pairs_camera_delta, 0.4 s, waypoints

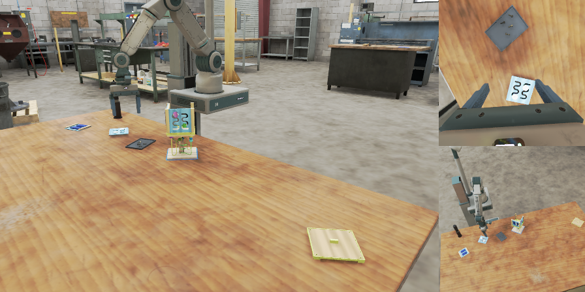R -416 -153 1441, 4 97 23, -83 16 -54, 100. Base. Camera 1231, 0 -94 -35

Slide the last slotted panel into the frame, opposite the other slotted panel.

position x=-64 y=+24 z=+83 rotation rx=-1.2 ry=+17.8 rz=+3.6 | base forward=+0 left=+0 turn_left=+0.0
